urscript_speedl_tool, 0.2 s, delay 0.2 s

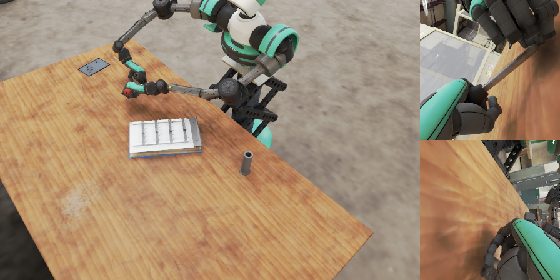R -316 1110 1375, -4 83 -55, 100 -1 -8, 0, tips 20 40 106, 19 52 108, 6 45 63, -10 43 56, -22 41 51. L -360 1090 1246, -63 74 -25, 74 46 -49, 0, tips 35 -64 103, 20 -38 68, 6 -36 68, -9 -32 63, -22 -31 61. Base. Camera 1115, 4 74 67, 100 -6 0

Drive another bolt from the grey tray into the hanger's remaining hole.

speedl(in_tool([0.000, 0.000, 0.000, 0.00, 0.00, 0.00]), a=5) # right
rq_move(255) # right
set_thumb([0.000, 0.000, 0.000]) # right
set_index([0.000, 0.000, 0.000]) # right
set_middle([0.000, 0.000, 0.000]) # right
set_ring([0.000, 0.000, 0.000]) # right
set_little([0.000, 0.000, 0.000]) # right
speedl(in_tool([-0.003, 0.003, -0.001, 0.00, 0.00, 0.00]), a=5) # left
rq_move(255) # left
set_thumb([0.000, 0.000, 0.000]) # left
set_index([0.000, 0.000, 0.000]) # left
set_middle([0.000, 0.000, 0.000]) # left
set_ring([0.000, 0.000, 0.000]) # left
set_little([0.000, 0.000, 0.000]) # left
set_base([0.000, 0.000, 0.00])
